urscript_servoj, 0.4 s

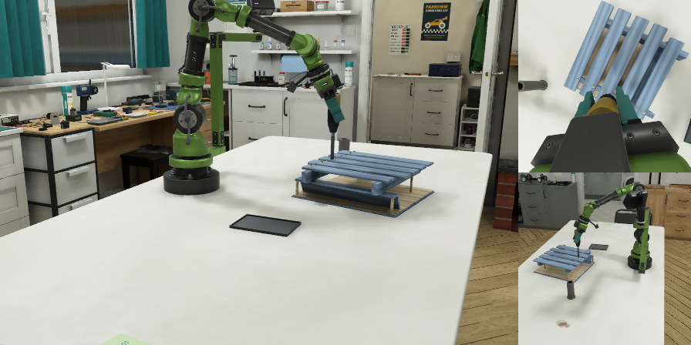R joints -23 4 -1 111 -8 46 -17, 400 170 222, 38 20 -90, 42 -91 -2, 41. Camera 847 -1303 430, -42 88 -24, 90 43 0
servoj([-0.4022, 0.0650, -0.0246, 1.9379, -0.1340, 0.8057, -0.2997])
rq_move(145)

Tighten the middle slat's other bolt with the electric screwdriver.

servoj([-0.3992, 0.0724, -0.0246, 1.9567, -0.1155, 0.7781, -0.3015])
rq_move(201)
